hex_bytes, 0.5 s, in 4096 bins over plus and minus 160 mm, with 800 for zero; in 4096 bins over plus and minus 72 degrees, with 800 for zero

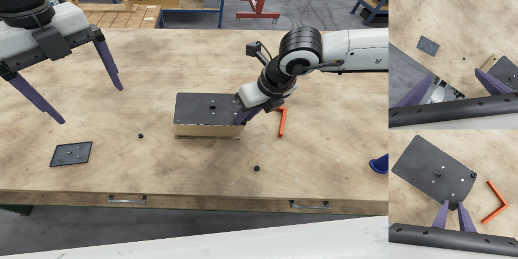R 150 416 339, -11 97 23, 92 0 40, 27. L -232 278 279, 1 100 1, 71 -2 71, 128. Base. Head -5 55. Camera 1276, 0 82 58, 100 0 0

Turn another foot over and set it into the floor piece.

7B97F86FA8198197B8BBE800800800800800800000800800800800800
